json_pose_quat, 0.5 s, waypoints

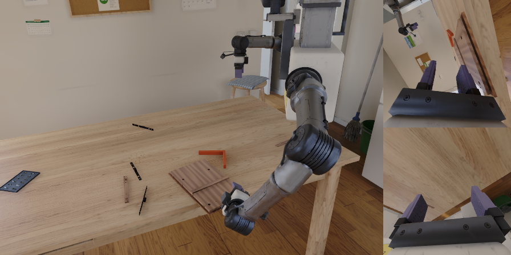R 331 -401 291, 0 0 -100, 0 -100 0, 94. L 268 427 80, 23 -96 -15, 48 25 -84, 45. Base. Camera 176 1302 763, 23 -87 -43, -97 -24 -4
{"right": {"position": [0.331, -0.401, 0.291], "rotation": [0.001, -1.000, -0.001, 0.001], "gripper": 0.094}, "left": {"position": [0.268, 0.427, 0.080], "rotation": [0.250, 0.119, 0.750, -0.601], "gripper": 0.045}, "base": [0.000, 0.000, 0.000]}

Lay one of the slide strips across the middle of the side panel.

{"right": {"position": [0.330, -0.401, 0.291], "rotation": [0.002, -1.000, -0.001, 0.000]}, "left": {"position": [0.296, 0.399, 0.079], "rotation": [0.210, 0.393, 0.746, -0.495]}}
